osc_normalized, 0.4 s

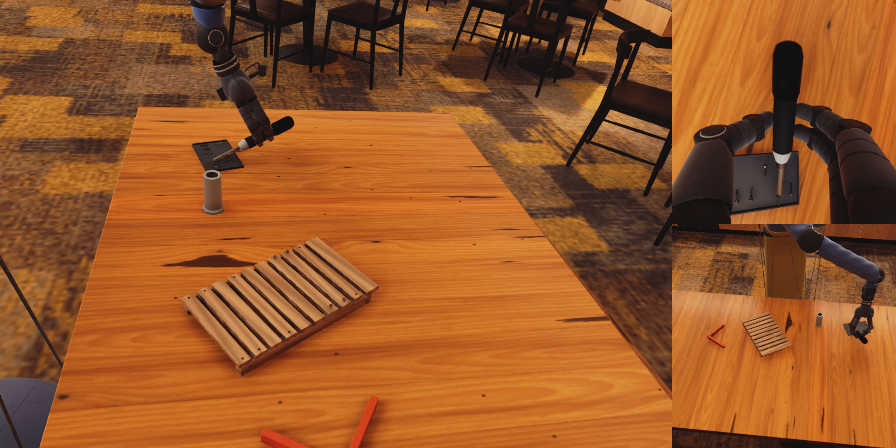R 791 185 69, 38 -20 -90, -14 -98 16, 23, tips 0 -23 176, 15 22 178, -15 22 177. Base. Camera 275 -962 708, 46 67 -58, 86 -50 10

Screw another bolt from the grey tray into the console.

[-0.012, 0.002, -0.005, 0.000, 0.000, 0.000, 0.89, 0.000, 0.000, 0.000, 0.000, 0.000, 0.000, 0.000, 0.000, 0.000, 0.000, 0.000, 0.000]
